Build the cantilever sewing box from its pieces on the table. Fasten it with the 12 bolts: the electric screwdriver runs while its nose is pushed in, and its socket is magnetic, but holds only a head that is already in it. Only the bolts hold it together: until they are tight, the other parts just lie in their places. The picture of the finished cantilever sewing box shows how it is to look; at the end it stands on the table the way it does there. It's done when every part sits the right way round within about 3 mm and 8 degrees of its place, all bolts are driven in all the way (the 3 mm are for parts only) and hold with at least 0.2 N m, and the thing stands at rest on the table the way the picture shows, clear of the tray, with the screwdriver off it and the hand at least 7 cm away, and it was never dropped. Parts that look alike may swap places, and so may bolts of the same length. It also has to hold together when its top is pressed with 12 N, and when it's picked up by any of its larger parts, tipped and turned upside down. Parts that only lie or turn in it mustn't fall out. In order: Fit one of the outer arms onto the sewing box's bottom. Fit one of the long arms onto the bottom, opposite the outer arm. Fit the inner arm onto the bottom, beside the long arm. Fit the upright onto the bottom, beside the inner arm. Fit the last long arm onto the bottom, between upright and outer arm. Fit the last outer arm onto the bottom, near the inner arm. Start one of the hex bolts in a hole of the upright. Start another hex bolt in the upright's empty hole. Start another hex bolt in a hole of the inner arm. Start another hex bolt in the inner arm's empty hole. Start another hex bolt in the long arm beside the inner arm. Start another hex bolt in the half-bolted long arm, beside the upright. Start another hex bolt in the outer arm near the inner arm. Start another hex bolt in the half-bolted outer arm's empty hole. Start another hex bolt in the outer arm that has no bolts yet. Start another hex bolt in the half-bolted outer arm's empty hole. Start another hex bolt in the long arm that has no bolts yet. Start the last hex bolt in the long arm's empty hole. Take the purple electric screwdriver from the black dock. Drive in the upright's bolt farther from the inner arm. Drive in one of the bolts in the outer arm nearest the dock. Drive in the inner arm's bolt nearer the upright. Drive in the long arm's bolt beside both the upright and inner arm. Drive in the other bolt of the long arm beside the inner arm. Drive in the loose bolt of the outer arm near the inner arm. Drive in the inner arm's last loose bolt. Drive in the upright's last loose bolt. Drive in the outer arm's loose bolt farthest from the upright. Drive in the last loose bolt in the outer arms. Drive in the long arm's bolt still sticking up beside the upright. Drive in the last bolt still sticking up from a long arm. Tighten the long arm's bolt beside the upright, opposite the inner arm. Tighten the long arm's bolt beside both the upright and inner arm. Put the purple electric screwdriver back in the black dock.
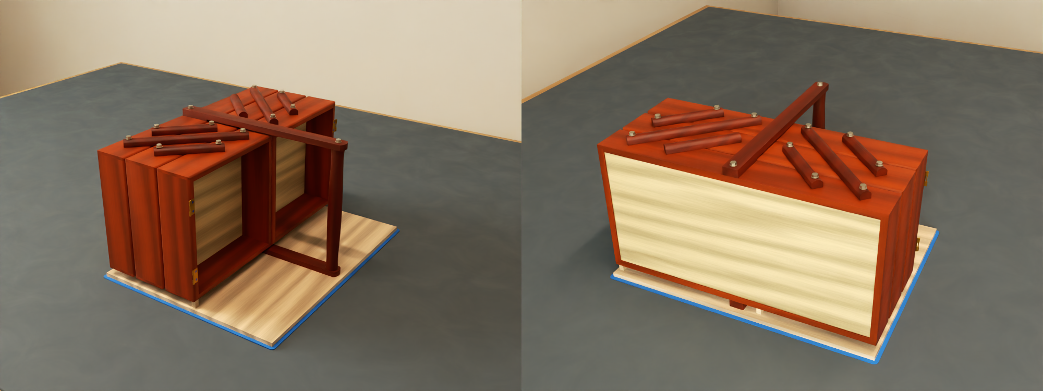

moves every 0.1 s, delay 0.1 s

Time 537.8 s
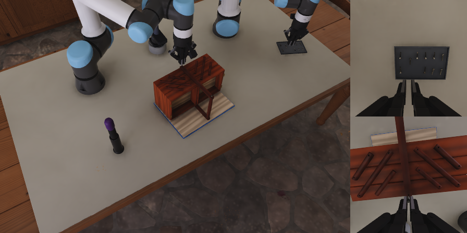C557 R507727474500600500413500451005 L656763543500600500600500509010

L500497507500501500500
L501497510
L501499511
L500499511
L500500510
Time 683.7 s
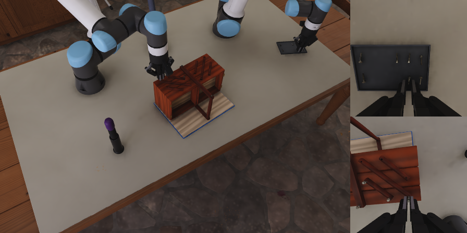C557 R484729453502600502413503451005 L673775544500600500600500508010

hold
hold
hold
hold
hold
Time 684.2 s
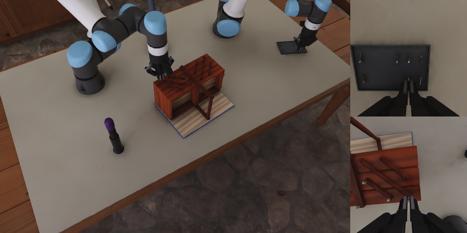C557 R484729453502600502413503451005 L673775544500600500600500508003

hold
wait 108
R500501500501493500500
R501501500500483500500
R501502500500471500500
R500503500500461500500
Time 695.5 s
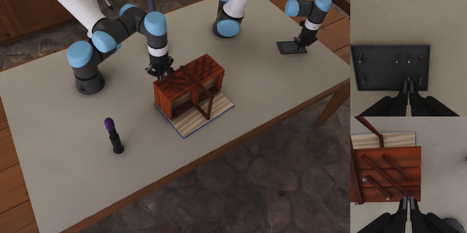C557 R484730453502600503423503436005 L673775544500600500600500508003

R500503500500456500500
R500503500499455500500
R500503500499455500500
R500503500500455500500
R500502500500455500500
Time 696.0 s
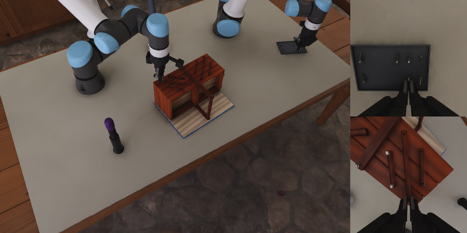C557 R484731453499600503503503400005 L673775544500600500600500508003

R500502500500455500500
R499502500499455500500
R500502500499455500500
R499502500499455500500
R500501500499455501500
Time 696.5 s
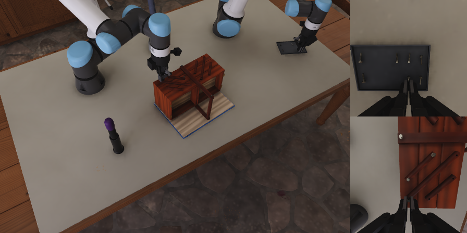C557 R484731453497600502571504429005 L673775544500600500600500508003

R499501500499455501500
R499501500500456500500
R499501500500455500500
R499501500499455500500
R499501500499455500500
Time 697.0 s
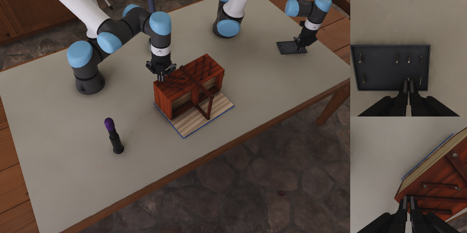C557 R484731454497600499600504507005 L673775544500600500600500508003

R499501500499457500500
R500501500499471500500
hold
R500502499500514501500
R500502499500535500500
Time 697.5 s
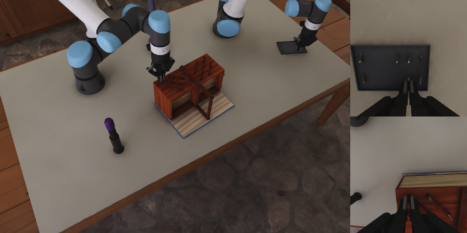C557 R484731454498600497585504553005 L673775544500600500600500508003

R500502499500545500500
R499502499500547500500
R499502499500548500500
R499502500500548500500
R499502500500548501500
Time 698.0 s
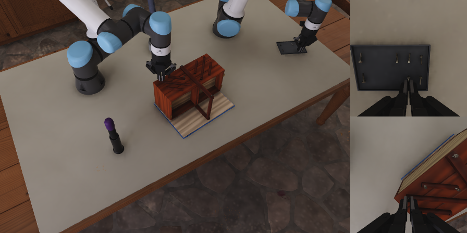C557 R484731454497600500596503473005 L673775544500600500600500508003

R499502500501548501500
R499502500501548500500
R499502500501548500500
R500502500501548501500
R500502500501548501500
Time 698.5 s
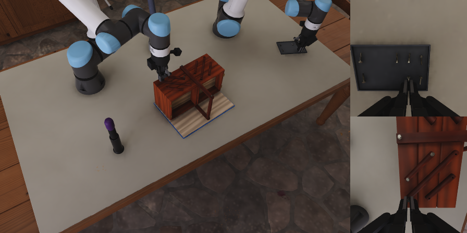C557 R484731453498600503541504409005 L673775544500600500600500508003

R500502500500548501500
R499502500500548500500
R499502500500549500500
R499502500501548500500
R500502500501547500500
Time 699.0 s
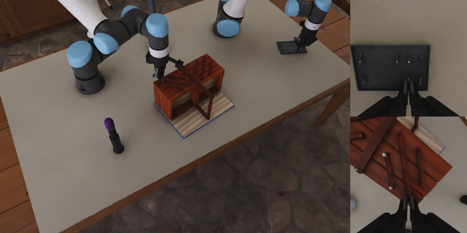C557 R484731453501600504448503415005 L673775544500600500600500508003

R500502500501547500500
R500502501500548500500
R500502501500548500500
R500502501501548500500
R500502500501548500500
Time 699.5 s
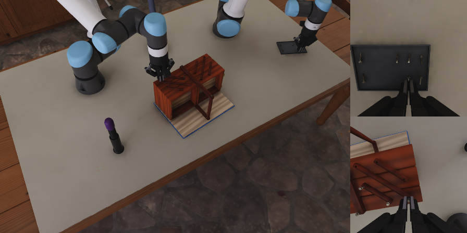C557 R484731453503600501403503476005 L673775544500600500600500508003

R500501500501548500500
R500501500501548499500
R500502500500549499500
R500502500500547500500
R500502500501548500500
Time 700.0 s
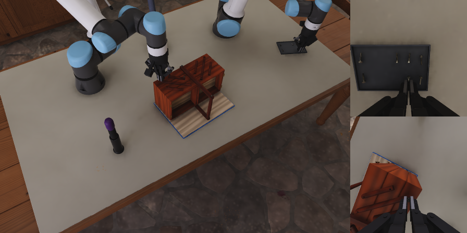C557 R484731454503600499420503560005 L673775544500600500600500508003

R500502500501547500500
R500502500500548500500
R500502500500548500500
R500502500500548500500
R500502500500547500500
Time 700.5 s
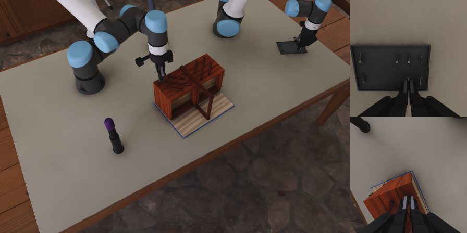C557 R484731454501600497495503600005 L673775544500600500600500508003

R500502500500540500500
R500502500500530500500
R500501500500517500500
R500500500500507500500
R500499500
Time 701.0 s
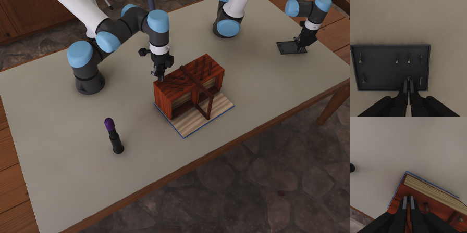C557 R484731454499600496547504588005 L673775544500600500600500508003

R500498500
hold
hold
hold
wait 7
R500501500500500500514
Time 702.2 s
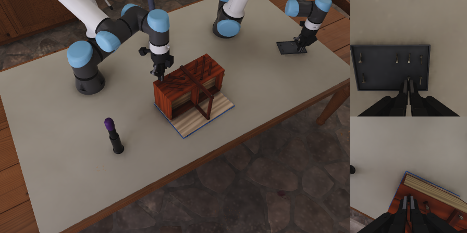C557 R484731454499600496548504588005 L673775544500600500600500508003

R500501500500500500505
R500501500
R500501500
hold
hold
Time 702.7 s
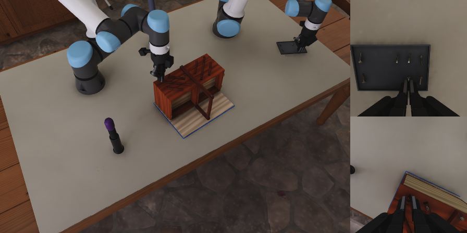C557 R484731454499600496548504588011 L673775544500600500600500508003

hold
R500500500500497500500
R500500500500492500500
R500500500500479500500
R500500500500465500500
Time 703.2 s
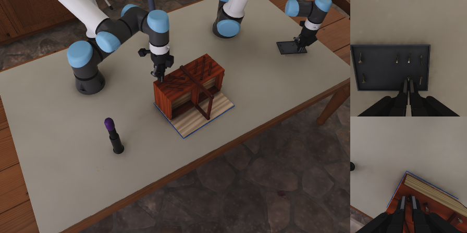C557 R484731454500600496527504596011 L673775544500600500600500508003

R500500499500457500500
R500500499500455500500
R500500500499455500500
R500500500499455500500
R500500500500455500500
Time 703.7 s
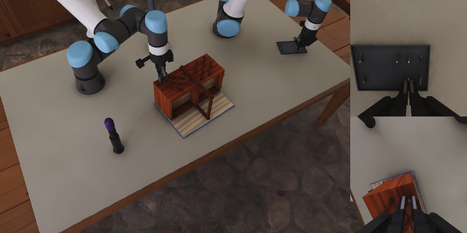C557 R484731454502600497454504589011 L673775544500600500600500508003

R500500500500454500500
R500500500500454500500
R500500500500454500500
R500500500499457500500
R499500500499461500503
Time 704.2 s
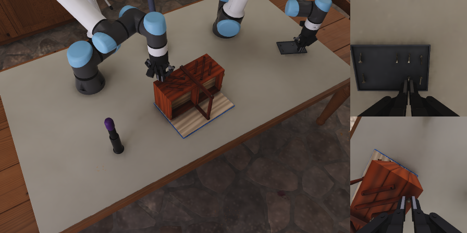C557 R484731454503600500403503524011 L673775544500600500600500508003

R499500500500473500500
R500500500500487500486
hold
hold
R500500500500500500500
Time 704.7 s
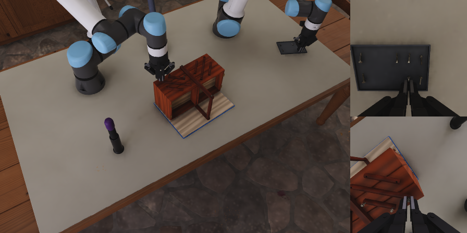C557 R484731454503600501400503498005 L673775544500600500600500508003

hold
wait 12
R500501500500502500500
R500501500500510500500
R501501500500520500500
R501502500500532500500
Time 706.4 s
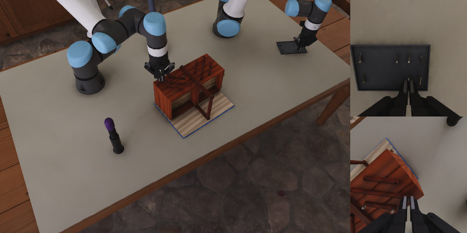C557 R484731454503600500402503519005 L673775544500600500600500508003

R501502500501541500500
R500502500501546499500
R500502500500547499500
R500502500500547500500
R500502500500547500500
